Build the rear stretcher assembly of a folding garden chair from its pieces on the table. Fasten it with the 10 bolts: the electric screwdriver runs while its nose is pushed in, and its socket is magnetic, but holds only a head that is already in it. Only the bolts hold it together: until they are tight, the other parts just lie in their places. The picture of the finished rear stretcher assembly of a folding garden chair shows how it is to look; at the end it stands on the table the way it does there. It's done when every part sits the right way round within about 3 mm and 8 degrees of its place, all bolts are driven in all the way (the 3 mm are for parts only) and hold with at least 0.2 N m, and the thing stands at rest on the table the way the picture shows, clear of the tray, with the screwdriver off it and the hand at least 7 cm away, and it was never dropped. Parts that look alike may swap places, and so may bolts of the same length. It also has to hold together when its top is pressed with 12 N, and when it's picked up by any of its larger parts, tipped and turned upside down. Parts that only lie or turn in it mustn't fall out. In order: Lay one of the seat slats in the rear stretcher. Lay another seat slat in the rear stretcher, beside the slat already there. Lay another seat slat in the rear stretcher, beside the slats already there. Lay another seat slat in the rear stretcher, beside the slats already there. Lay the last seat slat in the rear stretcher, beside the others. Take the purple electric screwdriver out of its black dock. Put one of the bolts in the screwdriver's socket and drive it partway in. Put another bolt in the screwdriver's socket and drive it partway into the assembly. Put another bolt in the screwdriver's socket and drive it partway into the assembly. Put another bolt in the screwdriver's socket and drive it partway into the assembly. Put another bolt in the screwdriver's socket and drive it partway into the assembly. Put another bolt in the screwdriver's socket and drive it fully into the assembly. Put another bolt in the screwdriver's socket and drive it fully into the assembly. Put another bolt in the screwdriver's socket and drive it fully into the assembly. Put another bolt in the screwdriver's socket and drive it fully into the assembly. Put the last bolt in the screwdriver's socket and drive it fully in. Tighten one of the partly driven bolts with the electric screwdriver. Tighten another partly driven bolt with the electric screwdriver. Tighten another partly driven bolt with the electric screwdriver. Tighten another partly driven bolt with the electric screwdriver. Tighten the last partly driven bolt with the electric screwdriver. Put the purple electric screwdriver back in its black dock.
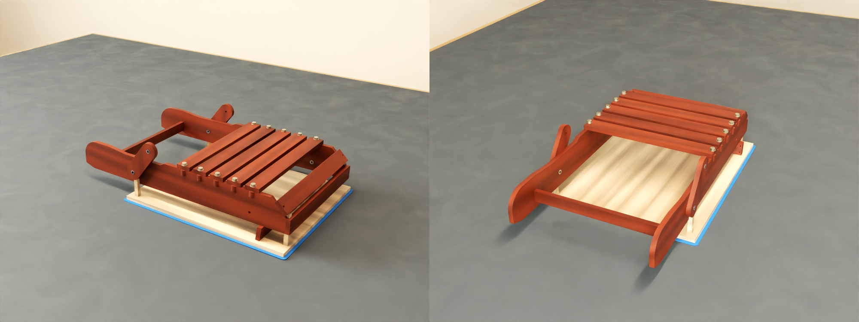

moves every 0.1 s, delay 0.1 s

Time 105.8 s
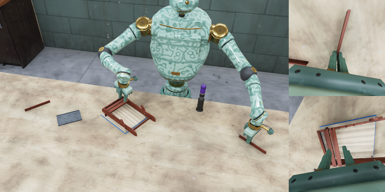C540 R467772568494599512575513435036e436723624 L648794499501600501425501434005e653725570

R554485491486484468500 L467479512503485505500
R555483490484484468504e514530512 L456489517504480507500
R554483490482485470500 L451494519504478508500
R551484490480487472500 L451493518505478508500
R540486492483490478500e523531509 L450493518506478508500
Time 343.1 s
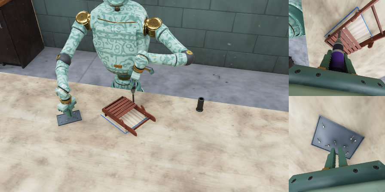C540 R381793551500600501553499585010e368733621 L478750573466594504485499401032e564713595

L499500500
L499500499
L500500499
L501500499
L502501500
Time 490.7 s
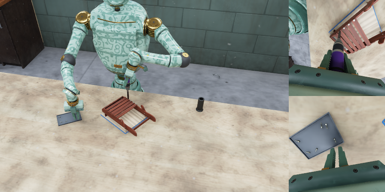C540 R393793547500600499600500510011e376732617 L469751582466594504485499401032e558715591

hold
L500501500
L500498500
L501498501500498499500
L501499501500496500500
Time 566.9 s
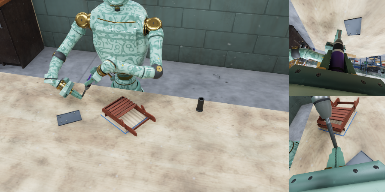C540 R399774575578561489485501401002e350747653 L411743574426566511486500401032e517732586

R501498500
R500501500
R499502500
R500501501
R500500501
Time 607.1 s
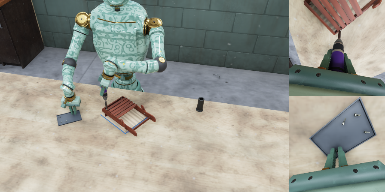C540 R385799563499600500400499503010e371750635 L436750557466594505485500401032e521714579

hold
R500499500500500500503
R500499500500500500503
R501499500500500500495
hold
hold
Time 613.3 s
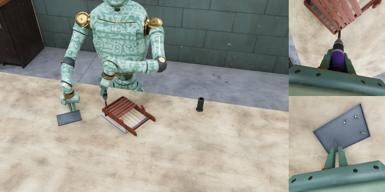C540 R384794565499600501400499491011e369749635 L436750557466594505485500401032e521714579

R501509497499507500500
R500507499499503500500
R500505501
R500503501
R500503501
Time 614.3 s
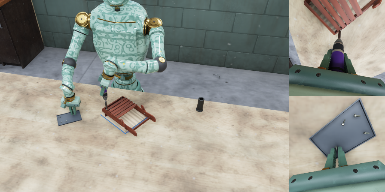C540 R384800563499600500400499502003e371749635 L436750557466594505485500401032e521714579

hold
R500501501500500500495
hold
hold
hold
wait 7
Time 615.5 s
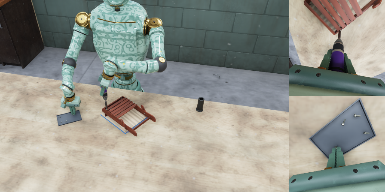C540 R384800563500600500400500502002e371749635 L436750557466594505485500401032e521714579

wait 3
R500498501 L500496501
R501487501500501500500 L497485502500500501500
R502477501500505499500e502498497 L491477506501500505500
R503479502501519497500 L477483517502500513500
R503487504501532494500 L463494527503500521500
R503493504501538492500 L456500531503500525500
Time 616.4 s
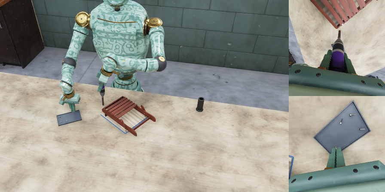C540 R385793563501600500400501509002e371749635 L433744559460592506485500401032e521714579

R503496504502540492500 L457499530503500524500e491543518
R503497504504541492500 L467498524503500519500
R503497504505540491500 L478499516502500514500
R504497504506540491500e502505505 L489499508501500508500
R504497505507540491500
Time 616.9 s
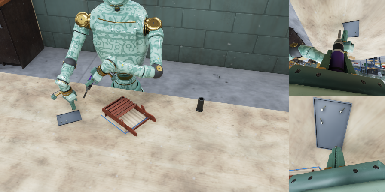C540 R386790565517599498440512579002e371751638 L412744573427568510485499401032e517732586

R505497505509540491500
R504497504510539491500
R503498504511539491500e501503504
R503497504512539490500
R503497504513538490500
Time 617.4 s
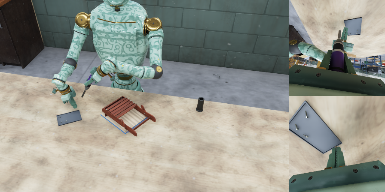C540 R388789568530595496505502600002e371754641 L411743574426566511485500401032e517733587

R503498504514537490500
R503498504515537490500e499502505
R503497504517537490500
R504496504518536490500
R504496504518536489500
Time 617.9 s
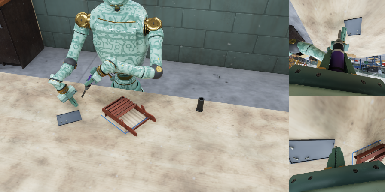C540 R390788570545589494571468563002e370755644 L411743574426566511485499401032e517733587

R504496504519535489500e496502506
R503496505521534489500
R504495505522533489500
R504495504522533489500e494501506
R503496504523532489500
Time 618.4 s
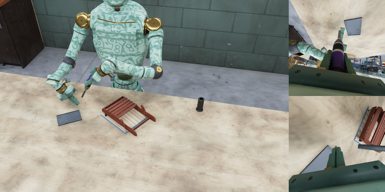C540 R392786572557582492582443499002e366755647 L411744574426566511485500401032e517733587

R503497504525532488500
R503497504526531488500e494499507
R503496504526530488500
R503496504527529488500
R503496504528528488500
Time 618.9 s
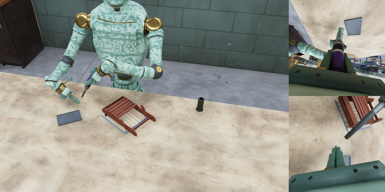C540 R394784574569571490542449425002e362755650 L411743574426566511485499401032e517733587

R503496505529527488500e494500507
R502496505528525489500
R503495503523520491500
R503494502516514493500
R505491501509507496500
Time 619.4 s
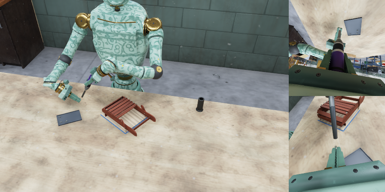C540 R396781576578562489492492401002e358754654 L411744574426566511485500401032e517733587

R507489500
R504493500500500500500
R501497501
hold
hold
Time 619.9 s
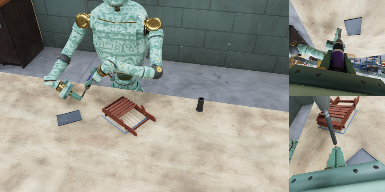C540 R398778576579560488485500401002e357753654 L411744574426566511485500401032e517733587

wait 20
R501499500
R502498499
R503497498
R502497499
R501497500
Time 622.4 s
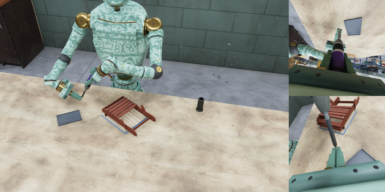C540 R398777576579560488486500401002e357753653 L411744574426566511485500401032e517733587

R501497500
R502498500
R502499501
R502499502e504503501
R501499502
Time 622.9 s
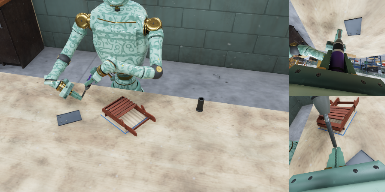C540 R399777575579560488485500401002e357753653 L411743574426566511485500401032e517733587

R500499502
R500498502
R500498501
R500498499
hold
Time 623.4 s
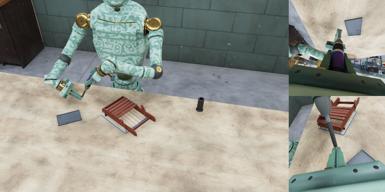C540 R399776576579560488485500401002e357753654 L411743574426566511485500401032e517733587

R501499499
R502498500
R503496500
R504494500
R506492500
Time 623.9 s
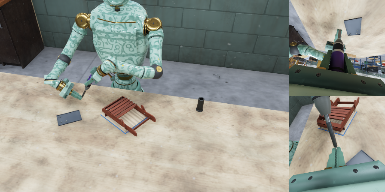C540 R399776576579560489486500401002e357753653 L411743574426566511485499401032e517733587

R505492500
hold
R503496500
hold
R502498500
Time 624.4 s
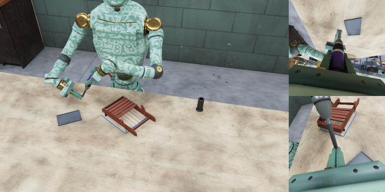C540 R400774575579561488485500401002e357753653 L411743574426566511485500401032e517733587

R500500501
R499501501 L498502501
R498502501
hold
hold
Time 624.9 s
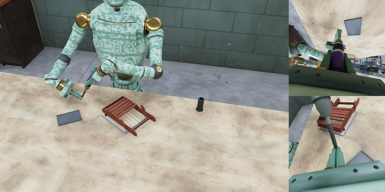C540 R399776576579560488485500401002e357753653 L411743574426566511485500401032e517733587

hold
hold
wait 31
R501500500500500500514
R501500500500500500508
hold
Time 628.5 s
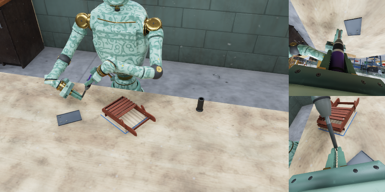C540 R399776575579560488485500401014e357753653 L411744574426566511485500401032e517733587

hold
R499499501
R492495501499500501500
R483490501498499502500
R478497491494493510500
R478510478488485521500e504488471
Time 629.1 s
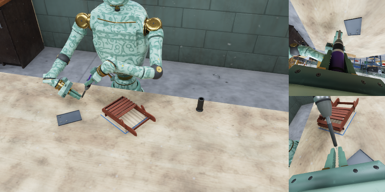C540 R396774576578561488486499401010e355751653 L411744574426566511485500401032e517733587

R480519470485479528500 L508498494499500497500
R481522467485476530504 L518497487499500491500
R480522467487474531500 L529496480498500486500
R480522466489472531500 L536496473497500482500
R480521466493471530497 L540496469497500480500
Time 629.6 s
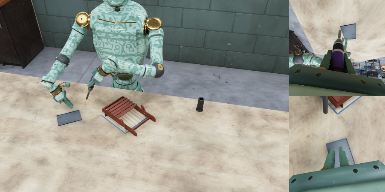C540 R384784560546589494531478407014e361744635 L418743569434575509485499401032e519727583

R481519468496472528500 L541496468497500480500
R484515474498476523500 L536498473498500482500
R487510481499482518500 L528500480498500486500
R492505489499490511500 L516505489498500491500
L506511496
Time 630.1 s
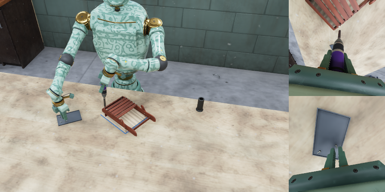C540 R374793545504600501576497434011e374730616 L437743554462592506485500401032e522711578

L501509500
L500503501
hold
hold
hold
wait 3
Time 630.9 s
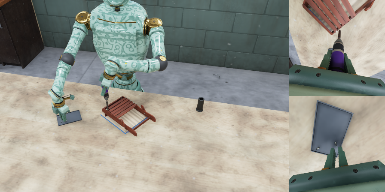C540 R374794544500600500577500437011e375729615 L439746553465594505485500401032e522712578

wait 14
L501499501
L504502500
L506505499
L505504499
hold
L501500501
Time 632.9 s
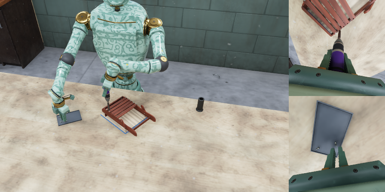C540 R374794544500600500577500437011e375729615 L440748552465594505485500401032e524713578

L500501501
hold
L501500501
L501499501
hold
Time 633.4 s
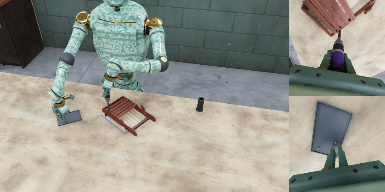C540 R374794544500600500577500437011e375729615 L441749552465594505485500401032e524714579

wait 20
L500499501
L499500501
L499500502
L500500502
L501500501
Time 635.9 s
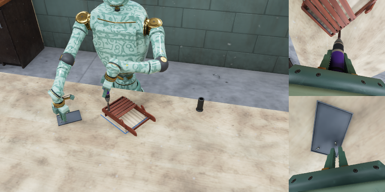C540 R374794544500600500577500437011e375729615 L440749553465594505485500401032e524714579

L501500500
L501500500
hold
L501500502
L500500502
